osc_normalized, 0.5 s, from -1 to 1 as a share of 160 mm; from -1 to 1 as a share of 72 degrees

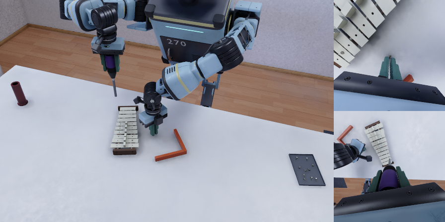R 495 -194 293, 0 0 -100, 26 -97 0, 38. L 518 -17 20, 0 0 -100, -85 53 0, 6. Base. Camera 1372 341 965, -70 -25 -67, -33 94 0

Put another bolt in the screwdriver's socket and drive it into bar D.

[0.000, 0.000, 0.000, 0.000, 0.000, 0.000, 0.97, -0.001, 0.002, -0.047, 0.000, 0.001, -0.005, 0.85, 0.000, 0.000, 0.000]
